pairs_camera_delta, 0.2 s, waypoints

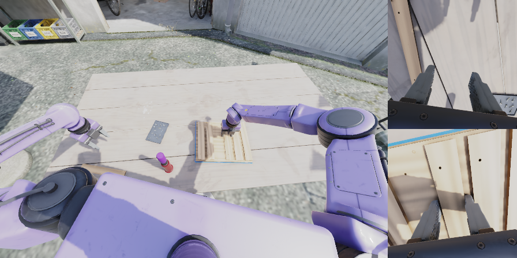R 198 31 776, 1 51 86, 100 1 -2, 42. L -448 58 625, -1 50 86, 38 -80 47, 58. Base. Camera 1468, 0 -51 -86

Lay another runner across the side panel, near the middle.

R: position x=+2 y=-2 z=-3 rotation rx=-0.1 ry=+0.4 rz=-0.1 grip=-1 | L: position x=+0 y=+0 z=+0 | base forward=+0 left=+0 turn_left=+0.0
